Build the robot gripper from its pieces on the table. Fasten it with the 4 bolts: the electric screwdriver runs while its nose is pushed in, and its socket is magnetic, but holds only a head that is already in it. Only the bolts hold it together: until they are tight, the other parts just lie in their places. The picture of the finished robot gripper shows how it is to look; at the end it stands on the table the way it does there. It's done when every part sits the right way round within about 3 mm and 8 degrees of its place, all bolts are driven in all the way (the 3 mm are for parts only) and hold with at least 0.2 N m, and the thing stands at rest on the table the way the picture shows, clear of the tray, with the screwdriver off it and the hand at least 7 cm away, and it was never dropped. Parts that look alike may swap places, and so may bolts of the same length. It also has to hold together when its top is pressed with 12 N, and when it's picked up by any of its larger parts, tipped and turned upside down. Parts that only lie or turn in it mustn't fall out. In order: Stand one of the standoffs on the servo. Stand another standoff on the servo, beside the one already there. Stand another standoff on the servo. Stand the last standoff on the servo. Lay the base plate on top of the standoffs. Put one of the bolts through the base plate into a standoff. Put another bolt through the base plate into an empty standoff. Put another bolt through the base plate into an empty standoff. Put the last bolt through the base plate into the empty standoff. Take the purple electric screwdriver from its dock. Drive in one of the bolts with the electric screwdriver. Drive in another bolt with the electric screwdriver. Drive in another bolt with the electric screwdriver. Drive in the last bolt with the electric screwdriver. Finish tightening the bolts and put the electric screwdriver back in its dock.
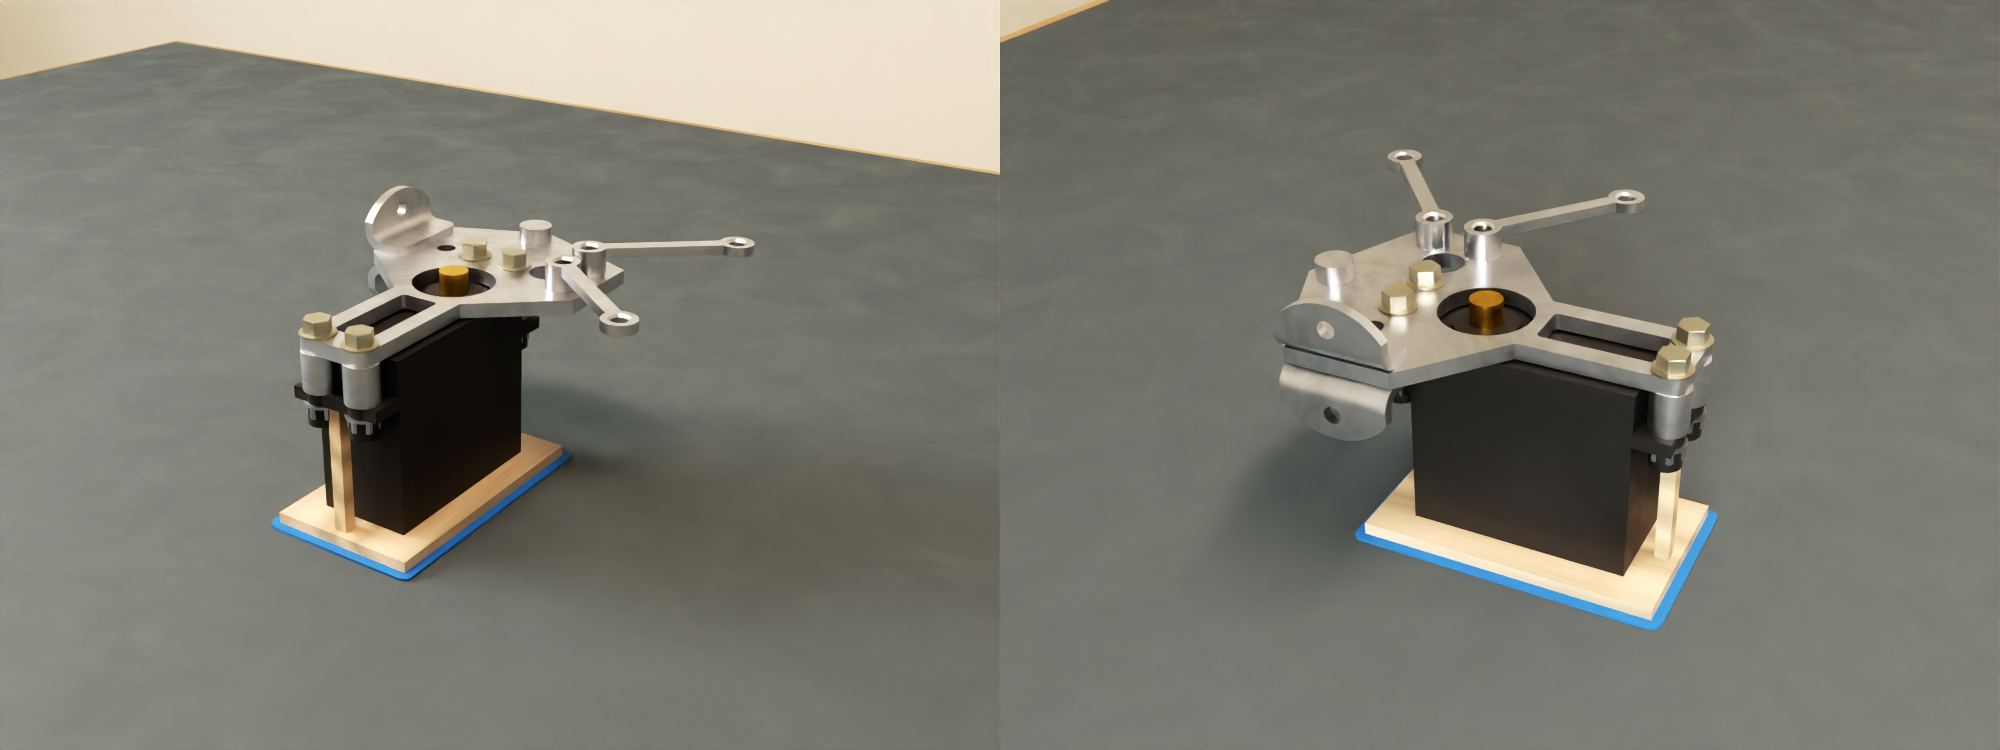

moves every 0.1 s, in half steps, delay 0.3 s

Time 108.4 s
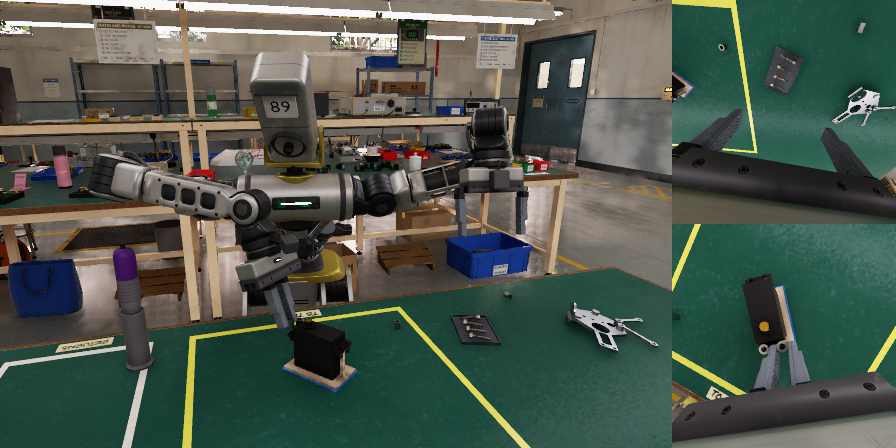C516 R477598425529594481445500417014e393536457 L576566455502597476599501512110e599544529

R500506500
R500504500
hold
R501502498
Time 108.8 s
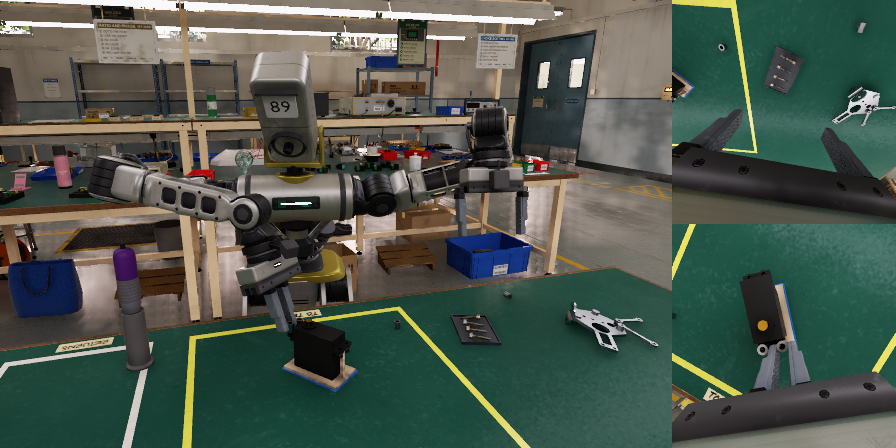C516 R477600425529594481445500417014e393537457 L576566455502597476599501512110e599544529

R502504501
R500504500
R499504502
R500500500
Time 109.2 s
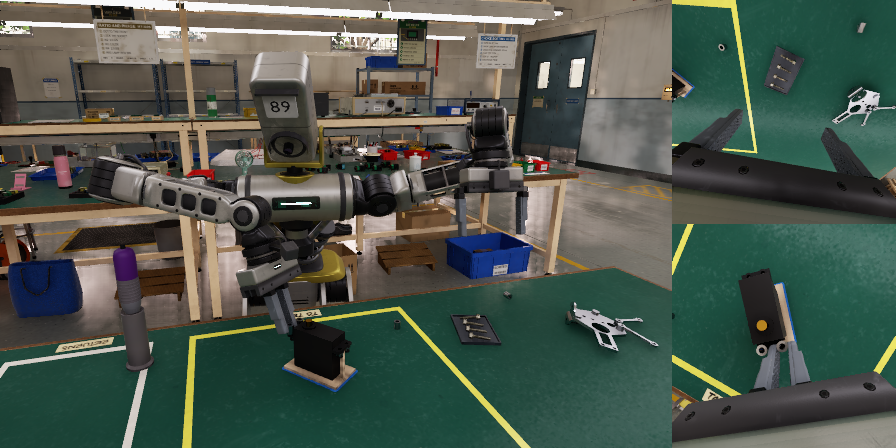C516 R477600425529594481445500417014e393538457 L576566455502597476599501512110e599544529

hold
hold
hold
hold
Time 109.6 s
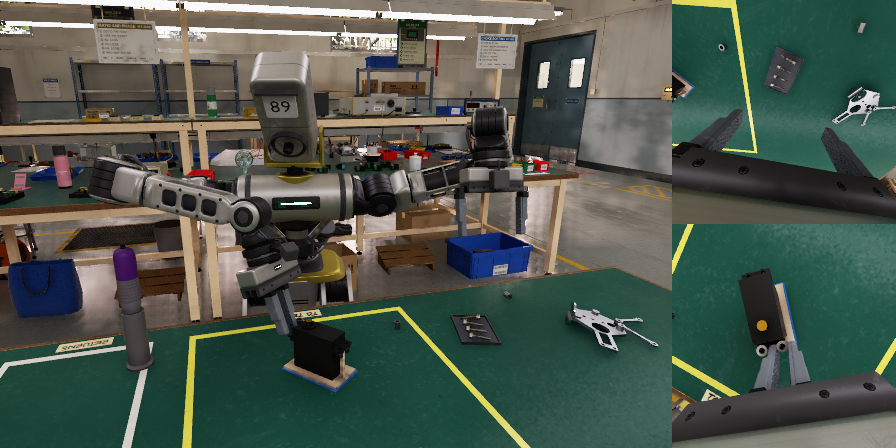C516 R477601425529594481445500417014e393538457 L576566455502597476599501512110e599544529

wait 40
R498500499500500500514
R498500499498500499504
R499498502
R499492502
R496486502
R495482504
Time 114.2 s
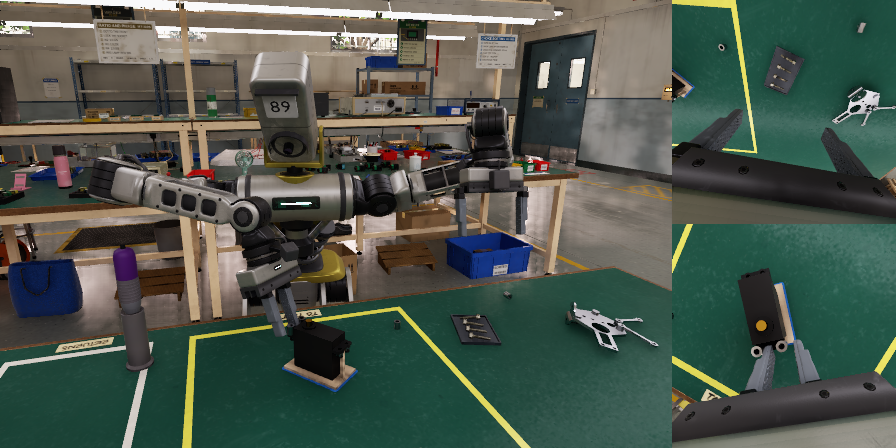C516 R477601425529594481445500417018e393538457 L576566455502597476599501512110e599544529

R494482506
R494482506
R495486504
R498490503
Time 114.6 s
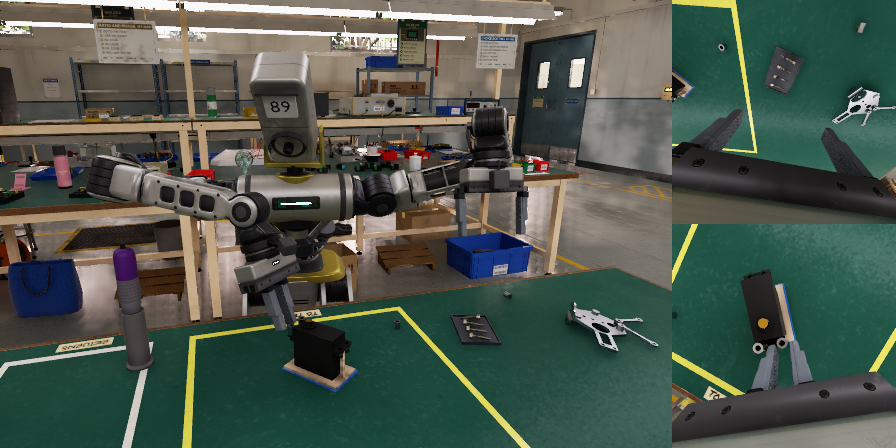C516 R476598426529594480445500417018e392537458 L576566455502597476599501512110e599544529

R501494505502500501516
R507496509
R510498511501500498523
R509498512
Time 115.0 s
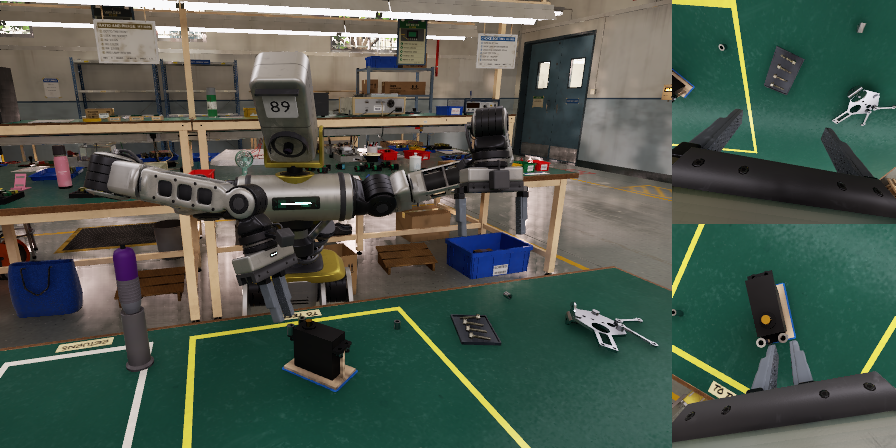C516 R475595427529594480445500417018e391535459 L576566455502597476599501512110e599544529

R507500511500500500506
R505500508
R503504502
R503510499
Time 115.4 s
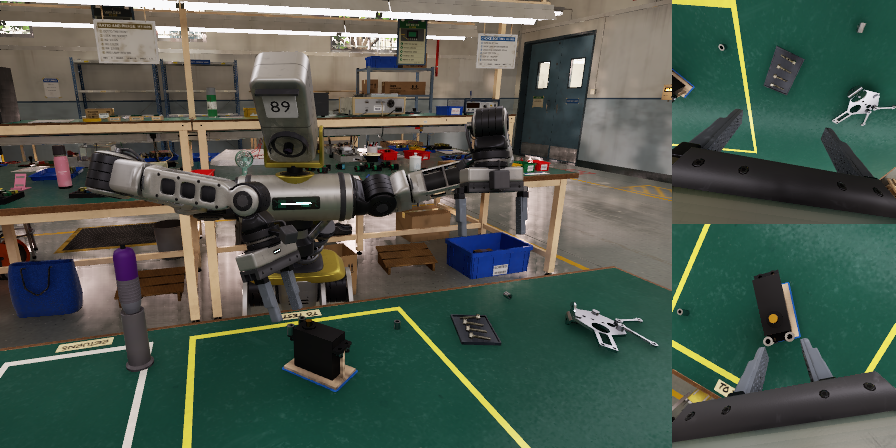C516 R477594429530594481445501417046e391535459 L576566455502597476599501512110e599544529

R504518498
R506520497
R506520497
R506516497
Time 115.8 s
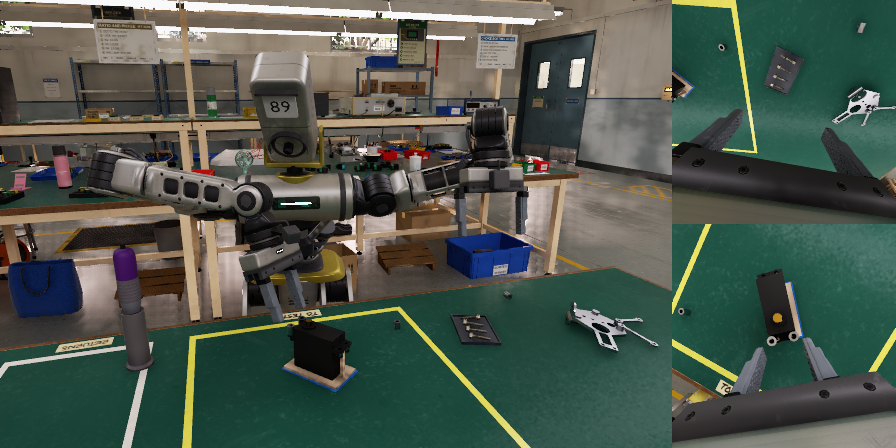C516 R478595430529594481445501417052e392535458 L576566455502597476599501512110e599544529

R504512498
R504510498
R503506499
R502502504
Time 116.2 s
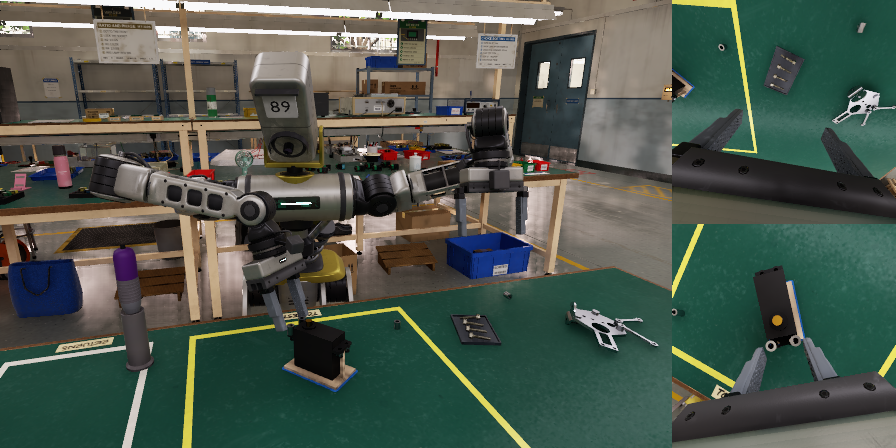C516 R479599429529594481445501417052e394537457 L576566455502597476599501512110e599544529

R501500505
R502500504
R502500504
hold
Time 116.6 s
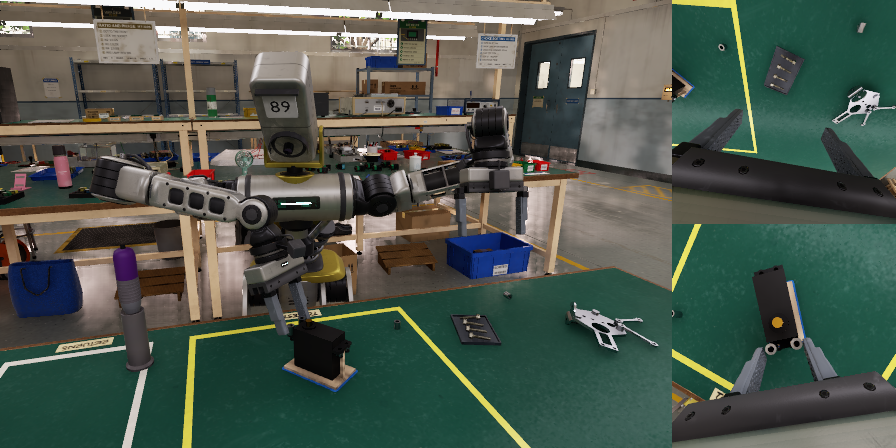C516 R480601429529594481445501417052e394537457 L576566455502597476599501512110e599544529

R501498503
R501498503
R501500503
hold
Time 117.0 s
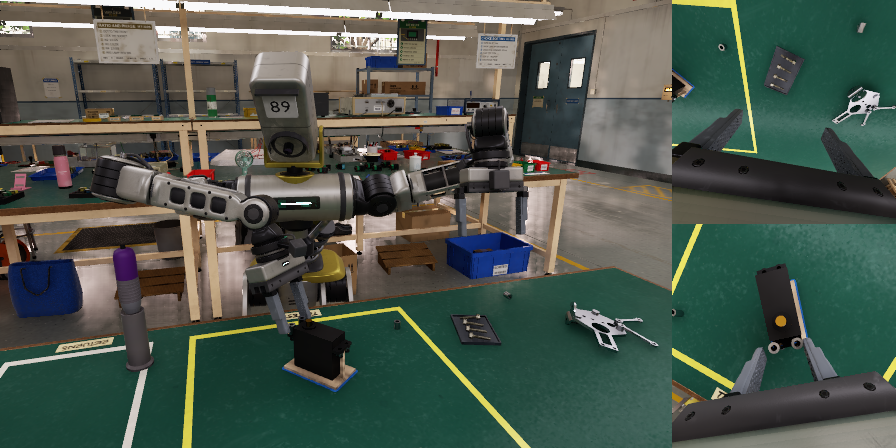C516 R480601430529594481445501417052e395537457 L576566455502597476599501512110e599544529

hold
hold
hold
hold
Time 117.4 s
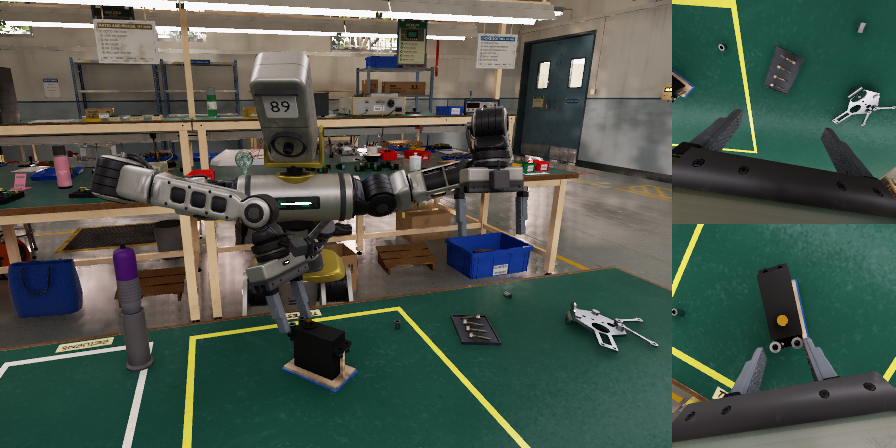C516 R480600431529594481445501417052e395537457 L576566455502597476599501512110e599544529

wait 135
R498500496
R497500494
R495500492
R495498492
R495498492
R495500492
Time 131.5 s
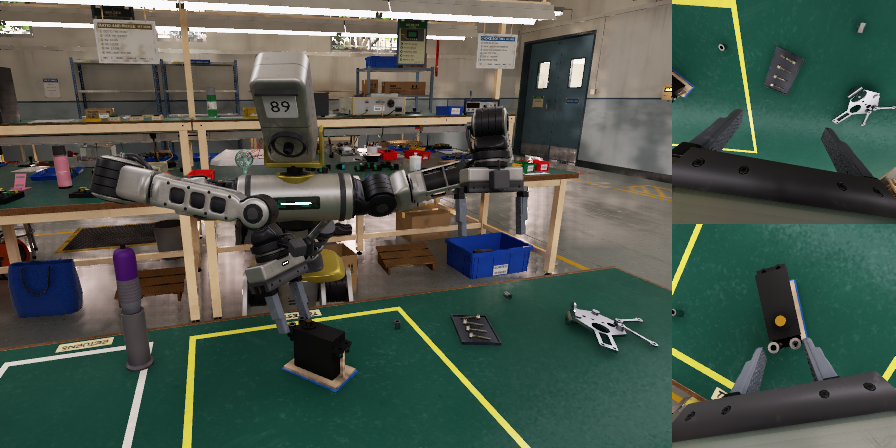C516 R480600430529594481445501417052e394537457 L576566455502597476599501512110e599544529

R495502492
hold
R498500496
hold
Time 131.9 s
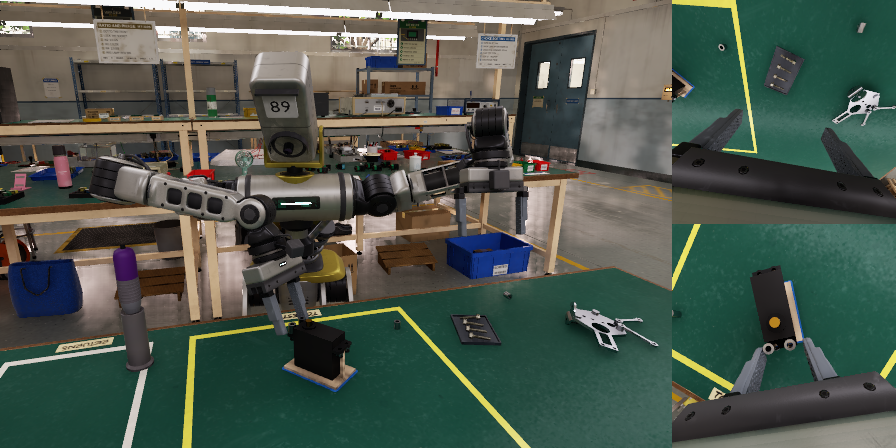C516 R479600428529594481445501417052e394538457 L576566455502597476599501512110e599544529

R498500499
hold
hold
hold
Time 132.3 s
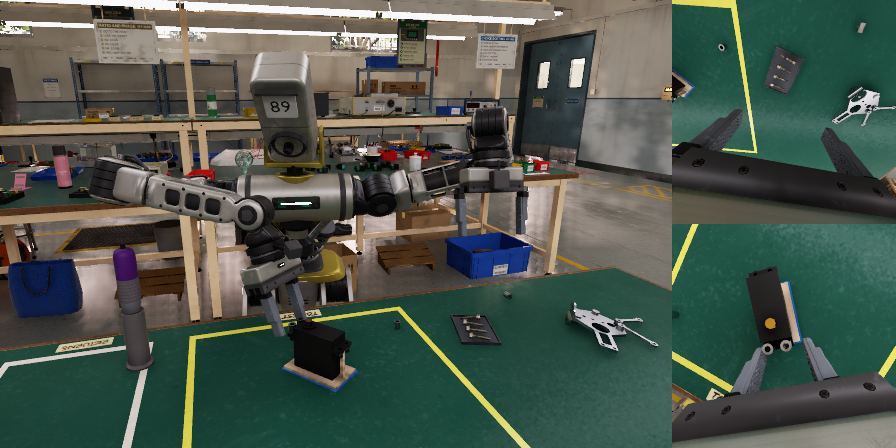C516 R478600427529594481445501417052e393538457 L576566455502597476599501512110e599544529

hold
hold
hold
hold
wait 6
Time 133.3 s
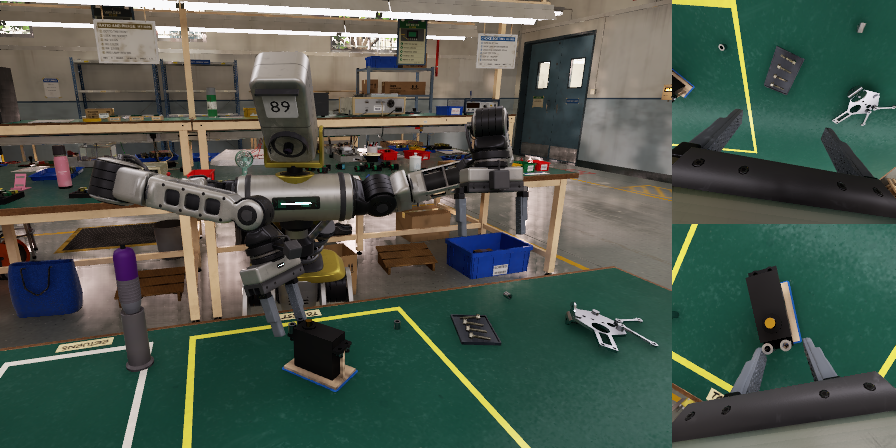C516 R478600428529594481445501417052e393538457 L576566455502597476599501512110e599544529

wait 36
R498500499
R498500496
hold
hold
hold
hold
hold
hold
hold
hold
hold
hold
hold
hold
hold
hold
hold
hold
hold
hold
hold
hold
hold
hold
hold
hold
hold
hold
hold
hold
hold
hold
hold
hold
R501498503
R501492505
R499486506
R497480505
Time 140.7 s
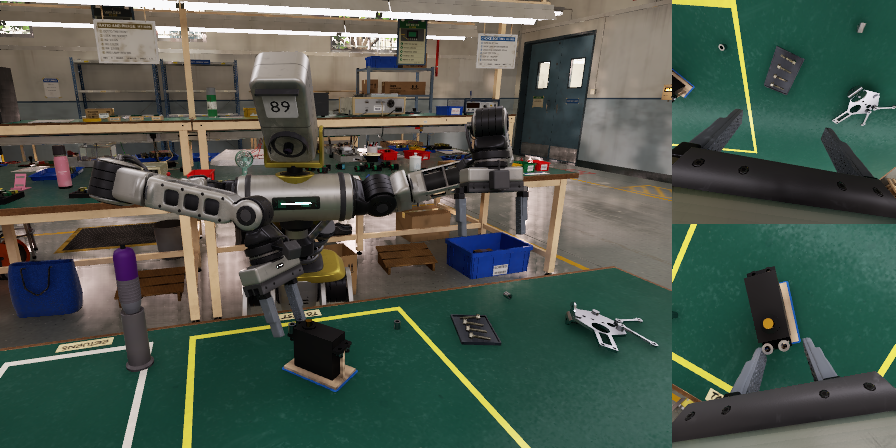C516 R478600427529594481445501417052e393538457 L576566455502597476599501512110e599544529

R495476504
R497480505
hold
R500498500
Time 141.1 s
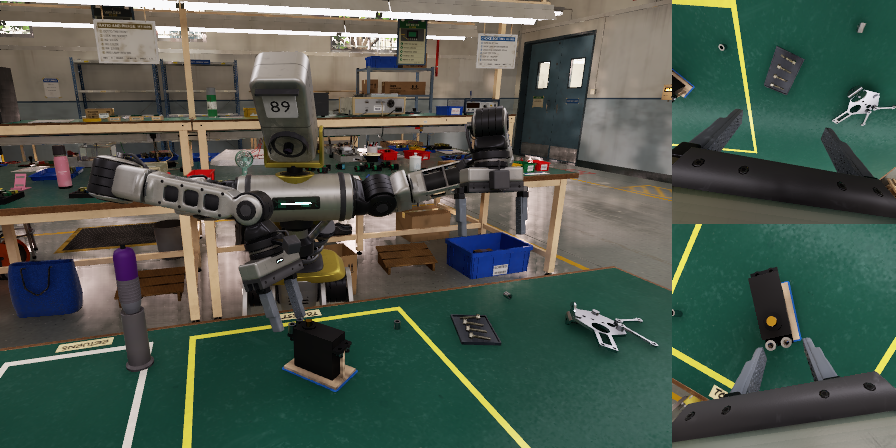C516 R477598428529594481445500417052e392537457 L576566455502597476599501512110e599544529

hold
hold
hold
hold
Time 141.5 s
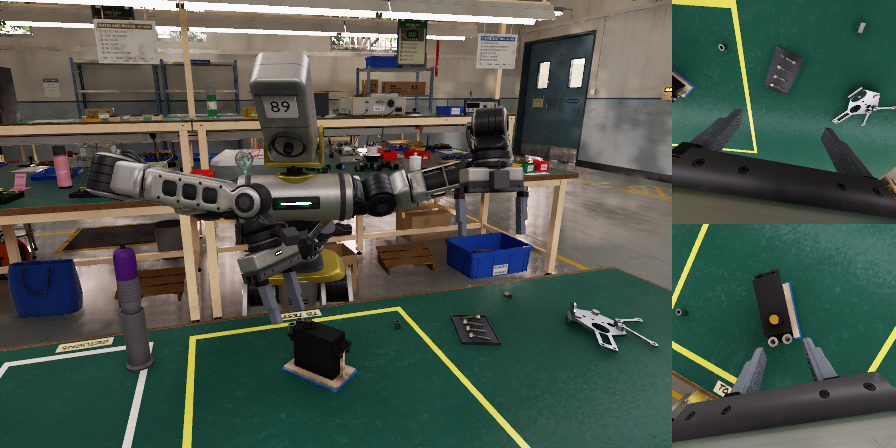C516 R477595429529594481445501417052e392536458 L576566455502597476599501512110e599544529

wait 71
R497488501 L488510500502500501500
R496470502e497480510 L472522500506498501489
R485452510498502503500 L451536501514496504500
R468440516498502508500 L432546502520494505480
R448436525499502509500 L414550500526494506500
R432440537500502512500 L402552501530492508481e470456436
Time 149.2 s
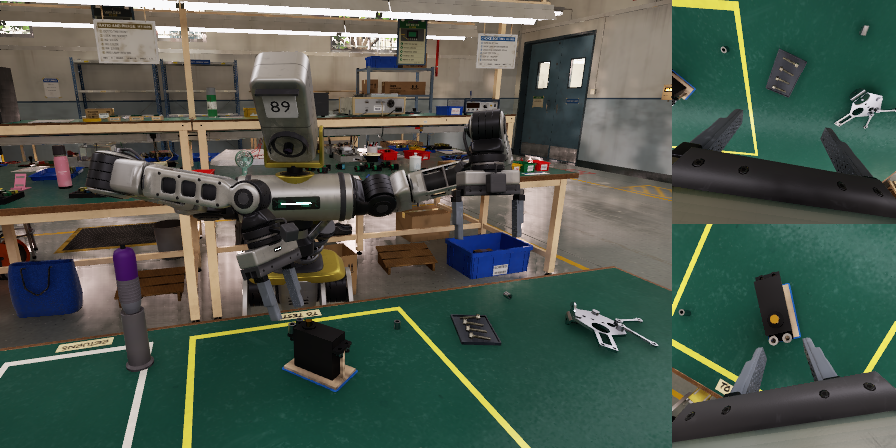C516 R477592429529594481445501417052e391534459 L573568455502597478599501512099e599543528

R417448546499504513500 L401556502534490509500
R409456553498504515500 L405560504537490508481
R403466554498502515500 L412568504537490508500
R401476553499502513500 L421578505535490507489e457498419
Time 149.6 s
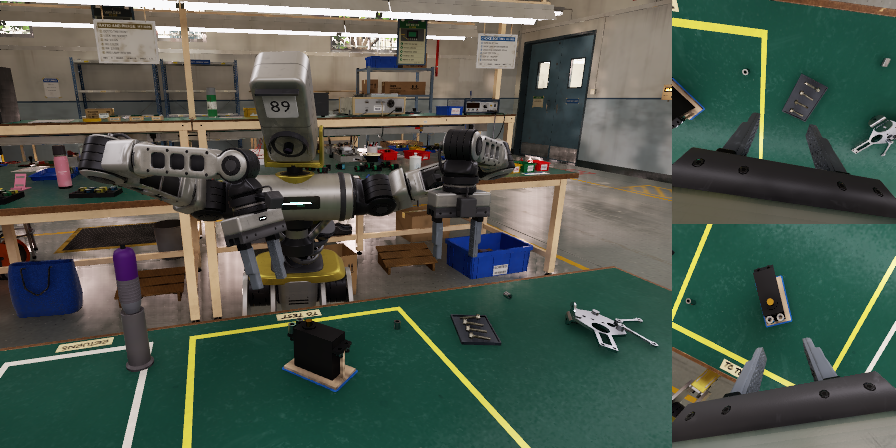C516 R466579434523595480443496418052e385528466 L555578455498600496598503517060e595536517

R402480552499504513500 L440580504529492506500
R403484550499504513500 L460576502521494503500
R413484546500502512500e445522558 L480562502512496503500
R423482541501502510500 L493544500
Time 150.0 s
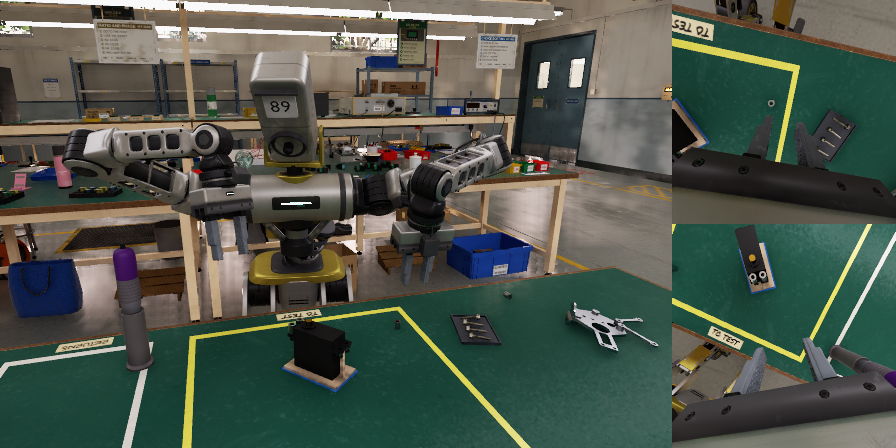C516 R446571446513596477442489419052e370527477 L536593456493597523597501526030e586533499

R442482531500502507500 L500524500
R460484521
R478490510501500503500 L501502498
R491496504
